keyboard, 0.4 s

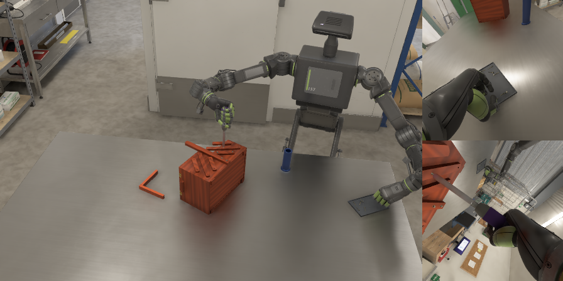R 74 969 1396, 8 18 -98, 99 12 10, 0, tips 35 63 103, 20 36 69, 6 35 69, -9 32 64, -21 38 54. L 760 1308 1323, -6 96 29, 98 0 21, 1, tips 18 -35 106, 19 -58 108, 7 -44 75, -10 -40 66, -21 -39 60. Base. Camera 2090, 1 60 80, 100 -1 0

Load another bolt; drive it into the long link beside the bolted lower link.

R> f1 s1 middle -1 0 0
